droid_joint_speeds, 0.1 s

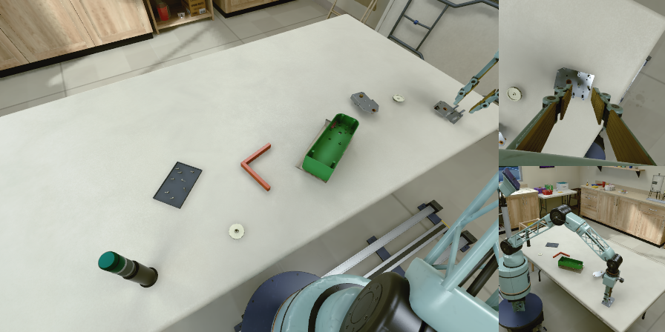R joints 39 50 76 5 58 0, 750 -562 79, 0 9 -100, -67 -74 -7, 46. Torso joints 7. Base. Head 2 57. Camera 50 213 664, 55 2 -84, 4 -100 0

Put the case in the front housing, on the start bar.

[0.08, 0.02, 0.11, 0.23, -0.22, 0.13, 0.74, 0.000, 0.000, 0.000, 0.00, 0.00, 0.00]
